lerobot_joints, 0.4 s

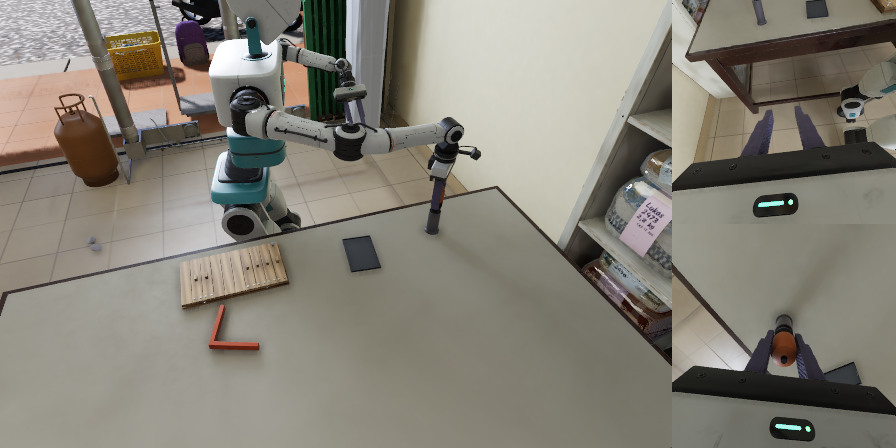R joints 86 30 -89 46 -92 87 -134, 621 -314 887, 0 1 -100, -50 -87 -1, 37. L joints 27 72 -39 110 -72 56 -59, 425 216 881, 17 -69 -70, -97 -24 0, 40. Torso joints 358. Base. Camera 224 -1380 1761, 5 75 -66, 100 -8 -2
{"right_j1.pos": 85.8, "right_j2.pos": 29.9, "right_j3.pos": -88.8, "right_j4.pos": 45.6, "right_j5.pos": -91.5, "right_j6.pos": 86.8, "right_j7.pos": -134.2, "right_grip.pos": 29, "left_j1.pos": 27.0, "left_j2.pos": 71.5, "left_j3.pos": -39.2, "left_j4.pos": 109.8, "left_j5.pos": -71.5, "left_j6.pos": 56.3, "left_j7.pos": -58.6, "left_grip.pos": 31, "t1.pos": 358.2, "forward.pos": 0.0, "left.pos": 0.0, "turn_left.pos": 0.0}

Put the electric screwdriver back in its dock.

{"right_j1.pos": 85.8, "right_j2.pos": 29.8, "right_j3.pos": -89.0, "right_j4.pos": 45.8, "right_j5.pos": -91.9, "right_j6.pos": 86.7, "right_j7.pos": -133.9, "right_grip.pos": 50, "left_j1.pos": 27.0, "left_j2.pos": 71.6, "left_j3.pos": -39.1, "left_j4.pos": 109.8, "left_j5.pos": -71.5, "left_j6.pos": 56.3, "left_j7.pos": -58.7, "left_grip.pos": 31, "t1.pos": 358.2, "forward.pos": 0.0, "left.pos": 0.0, "turn_left.pos": 0.0}
